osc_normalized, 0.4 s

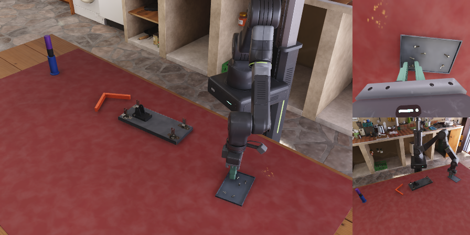R 420 424 19, 0 0 -100, 73 68 0, 17. Base. Camera 1079 1170 971, -40 -70 -59, -87 50 0

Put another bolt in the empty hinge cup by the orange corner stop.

[0.001, -0.002, -0.016, 0.000, 0.000, 0.000, 1.00, 0.000, 0.000, 0.000]
